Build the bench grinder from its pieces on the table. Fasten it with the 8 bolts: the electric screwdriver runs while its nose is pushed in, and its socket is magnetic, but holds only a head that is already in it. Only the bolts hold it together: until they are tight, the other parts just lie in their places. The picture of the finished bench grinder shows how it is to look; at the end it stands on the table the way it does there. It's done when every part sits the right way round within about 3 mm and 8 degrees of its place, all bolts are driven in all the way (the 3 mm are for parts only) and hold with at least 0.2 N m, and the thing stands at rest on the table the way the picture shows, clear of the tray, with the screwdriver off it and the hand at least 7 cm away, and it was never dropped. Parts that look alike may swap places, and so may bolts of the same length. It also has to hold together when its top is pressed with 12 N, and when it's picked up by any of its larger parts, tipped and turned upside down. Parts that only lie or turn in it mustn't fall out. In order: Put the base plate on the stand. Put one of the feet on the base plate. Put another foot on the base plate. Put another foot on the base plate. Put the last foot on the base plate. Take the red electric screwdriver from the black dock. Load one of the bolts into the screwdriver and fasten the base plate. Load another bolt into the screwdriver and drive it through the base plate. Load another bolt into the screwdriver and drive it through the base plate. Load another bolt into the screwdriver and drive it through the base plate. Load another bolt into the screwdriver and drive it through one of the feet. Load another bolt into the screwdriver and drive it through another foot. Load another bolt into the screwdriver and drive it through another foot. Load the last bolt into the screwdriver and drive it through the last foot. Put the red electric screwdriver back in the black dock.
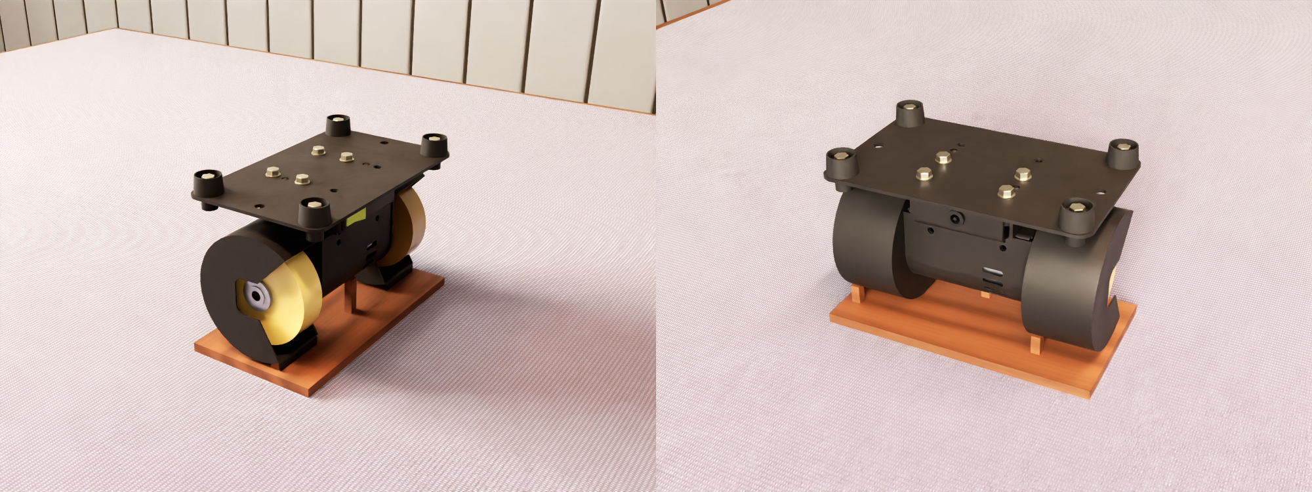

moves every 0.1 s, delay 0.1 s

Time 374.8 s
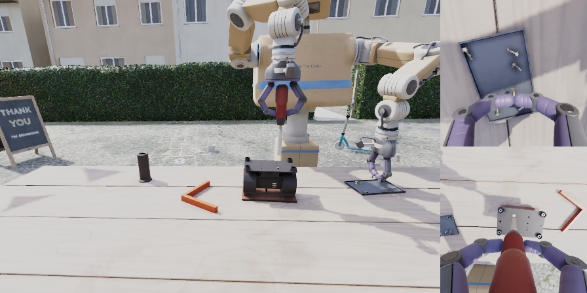C516 R542529412500600500400500507023t500480630i500519630e522449463 L632586430500600507508493599000t500508628i500493629e672490449

hold
hold
hold
hold
hold
hold
hold
Li500519486
hold
Lt500489493
hold
hold
Li500519485
hold
hold
hold
hold
hold
Lt500489493
hold
hold
hold
hold
hold
hold
Rt500513493 Li500519484
hold
hold
hold
Ri500477485
Lt500489494
hold
hold
hold
hold
hold
hold
hold
hold
hold
hold
Lt500490494
Li500520483
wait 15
Li500520482
hold
hold
hold
hold
hold
hold
hold
R500497502
R502496503500500498500 L500496501500500501500
R506494504500500495500 L498492501500500502500t500490495
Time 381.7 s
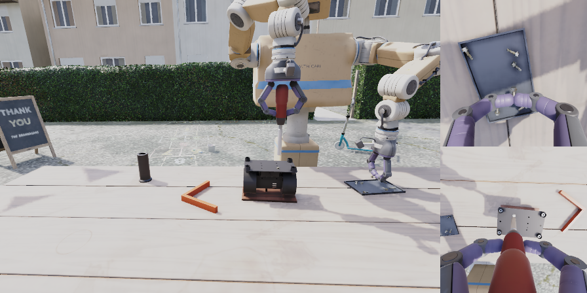C516 R543528412502600500400501507023t500479630i500519630e522448463 L632585430500600507509493599000t500507629i500493629e672489449

R511493504500500492500 L495487499501500506500
R515493505500500488500t500513494 L490484496501500510500
R518498507500500485500 L484484492501500513500
R520504507500500483500 L478485490502499516500
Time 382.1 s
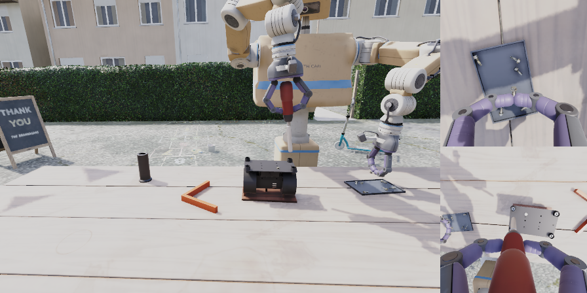C516 R550527413518598500402518507023t500479630i500519630e514449464 L627580428487599508510493599000t500507629i500493629e677488449

R521513507500500482500 L474490488502499518500
R520520506499499481500 L472494486501500519500
R518525506499500481500 L472497485501500520500
R517526505500500481500 L472499485502499520500
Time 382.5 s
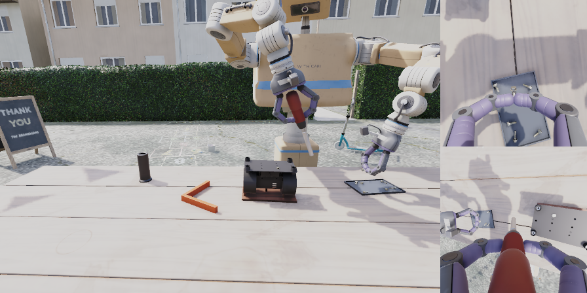C516 R559535415543590499410543507023t500479630i500519630e500461464 L614577421460591511511492599000t500507629i500493629e678491450

R517526504500500481500 L473501485502499519500
R516527503499500482500 L473502484501500518500
R515527503499500485500 L476503486501499516500
R515526503500500488500 L480503489500499514500
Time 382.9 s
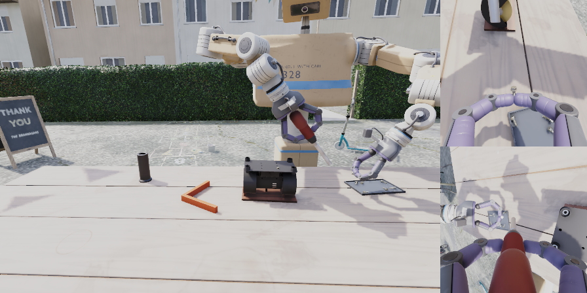C516 R567547415564577498424564506023t500479630i500519630e493477464 L602578414438577514512492599000t500508629i500493629e670498451

R515520502500500492500 L486501494500499510500
R513514503499500496500 L492499498500500506500i500520481
R510508502499500498500
R506504501
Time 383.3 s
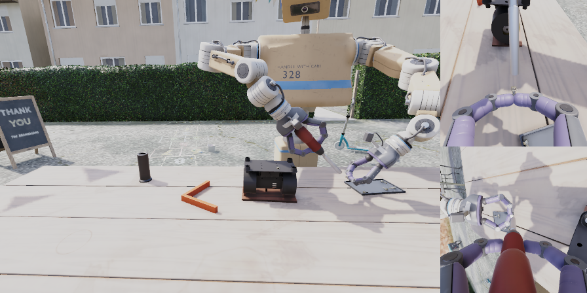C516 R573554415570571498429570506023t500479630i500519630e495484464 L597578412430570515513492599000t500507629i500493629e664501451

R503501501
hold
hold
hold
hold
hold
hold
hold
hold
hold
hold
hold
hold
hold
hold
hold
Lt500491495
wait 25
Li500520480
hold
hold
hold
hold
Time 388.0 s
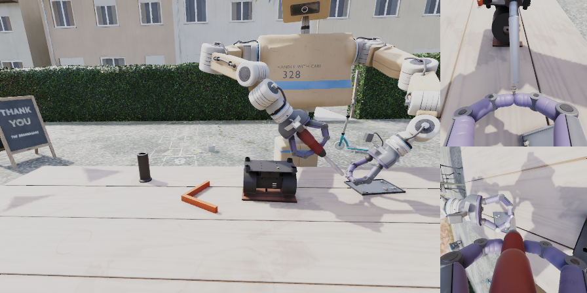C516 R573555415571571498429571506023t500479630i500519630e496485464 L597578412430570514513493599000t500508629i500493629e664501451

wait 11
R501498501
R504497500501501500500
R505498499502502500500
hold
R502499501
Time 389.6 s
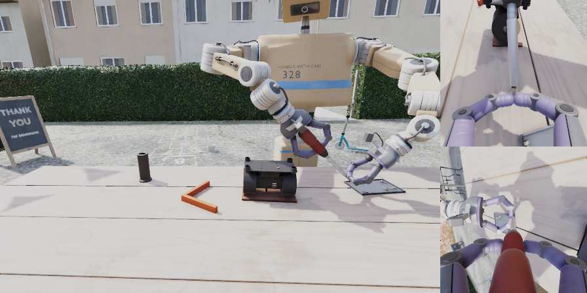C516 R575555414571571498430571508023t500479630i500519630e497485463 L597578412430570514513493599000t500508629i500493629e664501451

R502499501 Lt500491496
R501499501498498501500
R501499501495495501500
R501499501 Lt500487491i500516490
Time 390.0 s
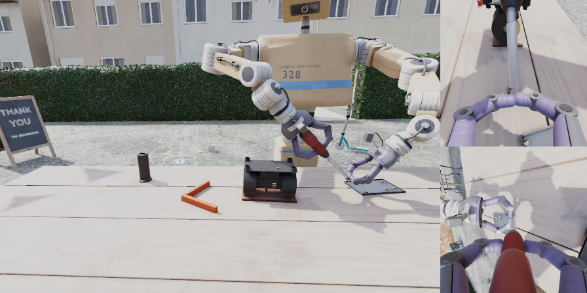C516 R575556414570571498429570503023t500479630i500519630e498485463 L597578412430570514513493599000t500507629i500496627e664501451

R501499502501502500500
R500498502500500500500
Lt500489493i500518488
hold
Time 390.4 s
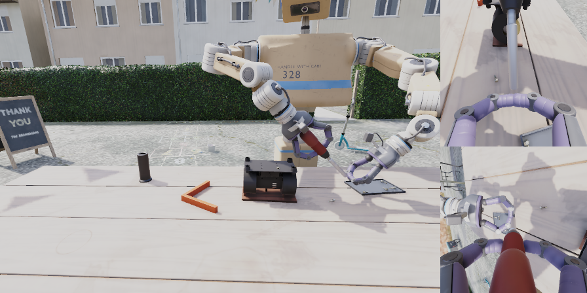C516 R575556414570571498429570502023t500479630i500519630e498485463 L597578412430570514513493599000t500504628i500496628e664501451

hold
Lt500488492i500518487
hold
Li500519487
hold
R499497502 Lt500488491i500519486
R496493502 Lt500487491i500519486
R493490501
R492490501
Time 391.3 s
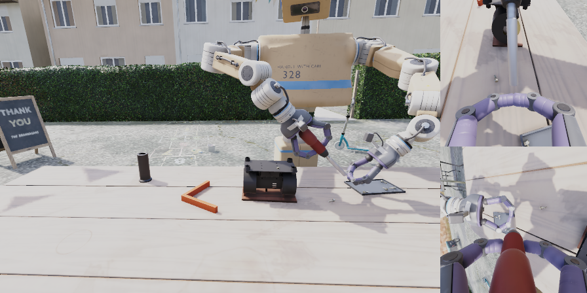C516 R574554414570571498429570502023t500479630i500519630e497484463 L597578412430570514513493599000t500504629i500496629e664501451

R492490502
R492490503
R493491503
hold
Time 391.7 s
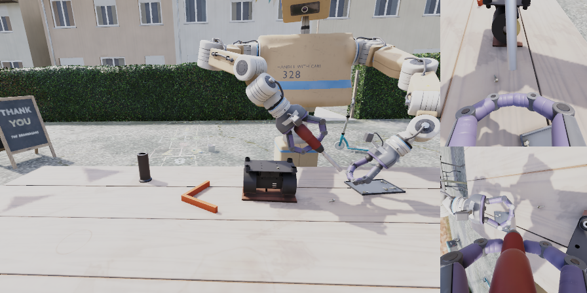C516 R570551415570571498429570502023t500479630i500519630e494482464 L597578412430570514513493599000t500504629i500496629e664501451

hold
R500498501
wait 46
Ri500477484
hold
hold
hold
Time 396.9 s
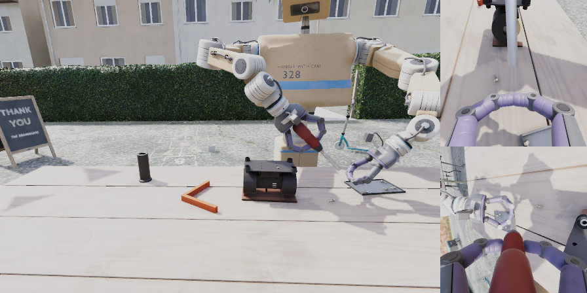C516 R570551415570571498429570502023t500479630i500519630e494482464 L597578412430570514513493599000t500504629i500496629e664501451

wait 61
Lt500488491i500519486
Lt500493495i500512492
Lt500502499i500501498
Lt500506501i500494501
Lt500506501
hold
Li500497501
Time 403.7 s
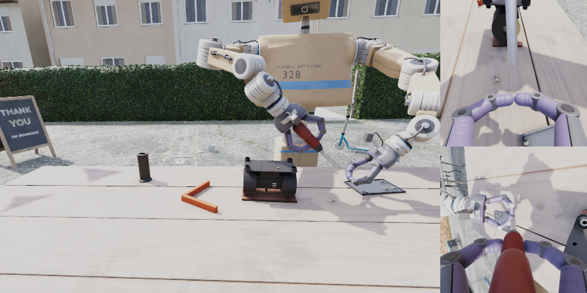C516 R570551415570571498429570502023t500479630i500519630e494482464 L597578412430570514513493599003t500510630i500491630e664501451

hold
hold
L501497503499501500500
L501496503498503500500t500502500i500498500
L503494504496508499500
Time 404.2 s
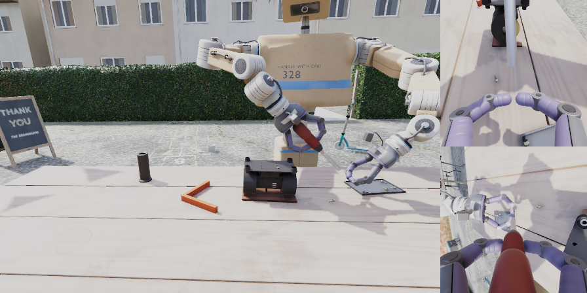C516 R570551415570571498429570502023t500479630i500519630e494482464 L597578412431570515515494599005t500511630i500490631e664501451

L504490506494514498500
L506485509491521498500
L509482511488525498500
L510483512487528497500
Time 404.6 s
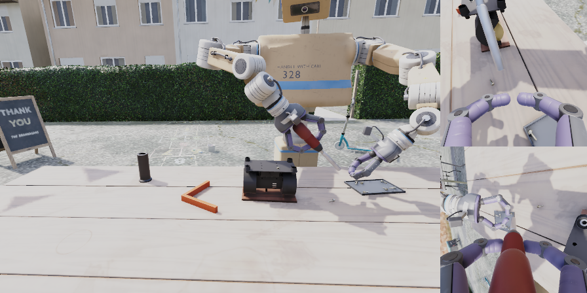C516 R570551414570571498429570502023t500479630i500519630e494482464 L600573415438575524543507590008t500513630i500488631e662494449

L510485513487529497500
L510486514486530497500
L511489515486530497500
L512492516486530496500
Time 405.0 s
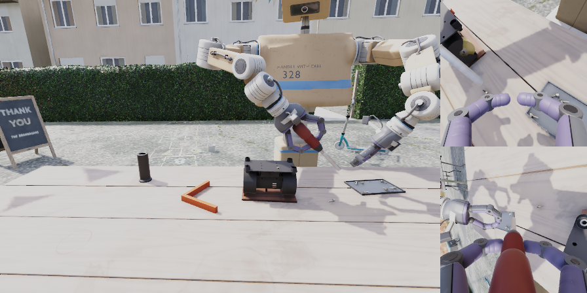C516 R570551415570571498429570502023t500479630i500519630e494482464 L605568420454583531578521560008t500513630i500488631e660483448

L512497516487530496500
L511502514487529497500
L511506513486530497500
L511509512486530496500e492496500
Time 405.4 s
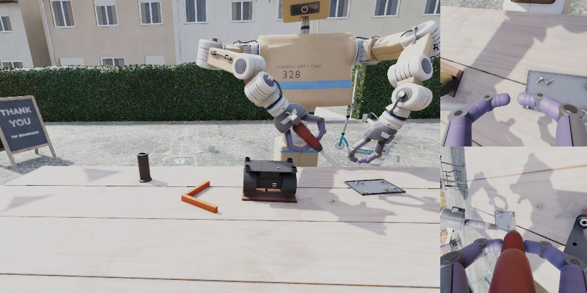C516 R570551415570571498429570502023t500479630i500519630e494482464 L610569425472591529596525514008t500513630i500488631e659475447

L510512511487529496500
L509514511486530497500e496504500
L508514510486529497500
L507517510487528497500e497508500
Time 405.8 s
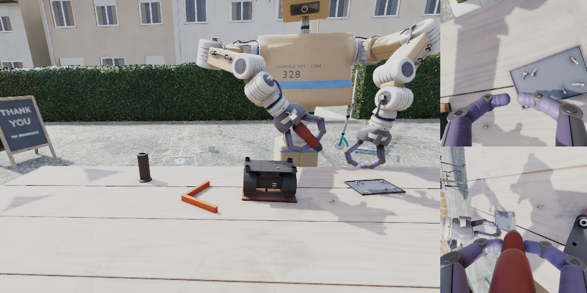C516 R570550414570571498429570502023t500479630i500519630e494481464 L614576429487598518592518466008t500513630i500488631e659475448

L505518509488526497500e498513500
L503517507489521498500
L501514505492515498500
L501509503496508499500
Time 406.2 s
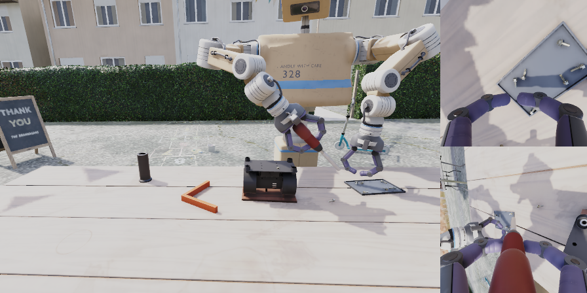C516 R570551415570571498429570502023t500479630i500519630e494481464 L616584431495600506577508437008t500513630i500488631e658479448

L501505502498503500500
hold
L501500501500500500500
hold
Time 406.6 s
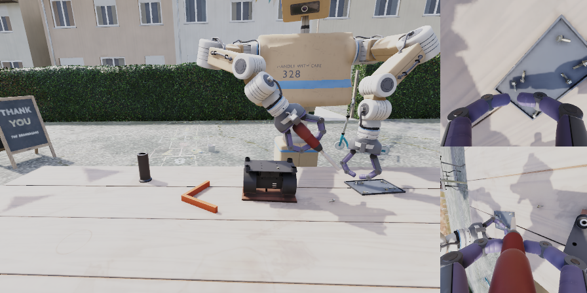C516 R570551415570571498429570502023t500479630i500519630e494481464 L616586431495600505575507434008t500513630i500488631e658480448

hold
hold
hold
hold
hold
hold
Ri500478485
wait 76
L501500502
L501504502500501500500
L500507501500502500500
L500507500
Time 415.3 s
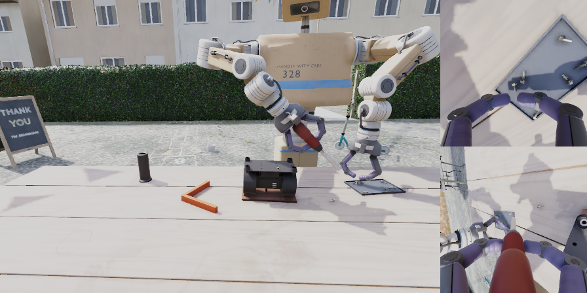C516 R570551415570571498429570502023t500479630i500519630e494481464 L616587432495600505574507433008t500513630i500488631e657482448

L501507501499501500500
L501507502e500512501
L501506501
L501505501
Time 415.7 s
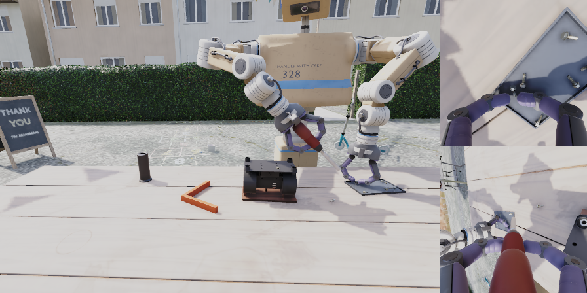C516 R570551415570571498429570502023t500479630i500519630e494481464 L616591432495600505573507432008t500513630i500488631e657485448

L500505501500500500500e498510501
L501505501
L501507502
L501510503i500500501
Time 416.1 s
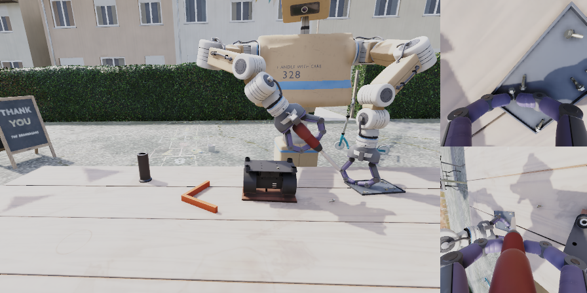C516 R570551415570571498429570502023t500479630i500519630e494482464 L616593431495600504574506433006t500511628i500488630e657488448

L501510503t500500501i500503499
Lt500495500i500510496
Lt500491497i500517491
Lt500490497i500518490
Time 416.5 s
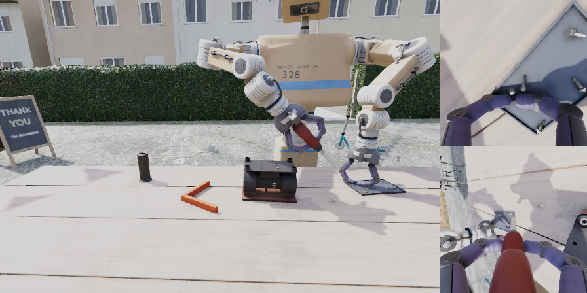C516 R570551415570571498429570502023t500479630i500519630e494482464 L616593431495600504573507432000t500508625i500492626e657488448

Li500516491
hold
Li500517491
hold
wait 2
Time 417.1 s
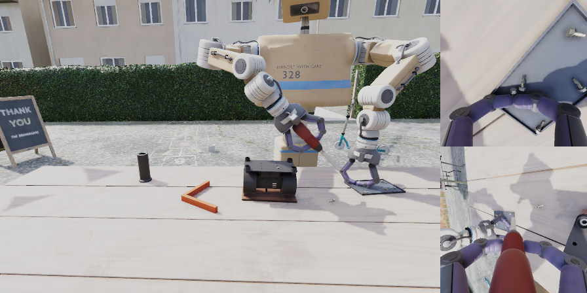C516 R570551415570571498429570502023t500479630i500519630e494482464 L616593431495600505573507432000t500508625i500492627e657488448

L501506503
L501503503
L500500503
L500497503t500491496
L500495502t500491495i500516489
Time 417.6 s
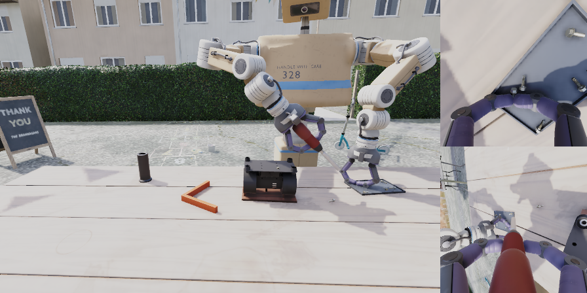C516 R570551414570571498429570502023t500479630i500519630e494482464 L616593431495600505573507432000t500508627i500493628e657488448

L501492502
L501486502
L501479501
L500482501
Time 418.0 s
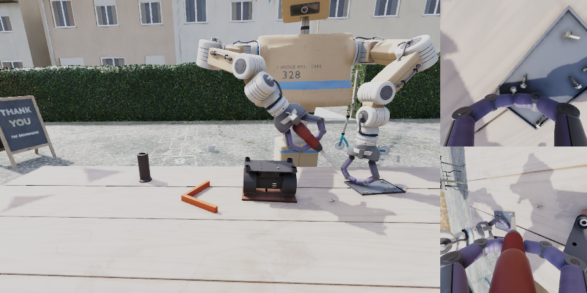C516 R570551415570571498429570502023t500479630i500519630e494482464 L616588432495600504573507432000t500508627i500493628e658484448

L500490501t500490493
hold
L501499501
hold
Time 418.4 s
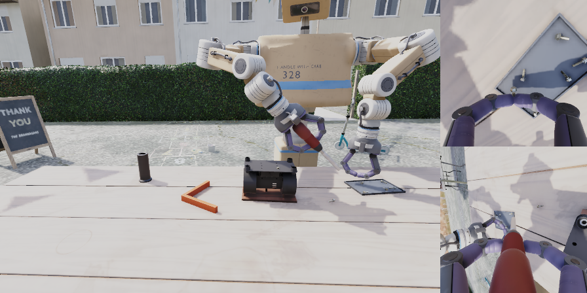C516 R570551414570571498429570502023t500479630i500519630e494482464 L616585431495600505573507432000t500508627i500493628e659482448

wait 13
Li500515489
hold
hold
hold
hold
hold
hold
hold
hold
hold
L501497501500499501500
L501494500501496502500
L500491500503491503500
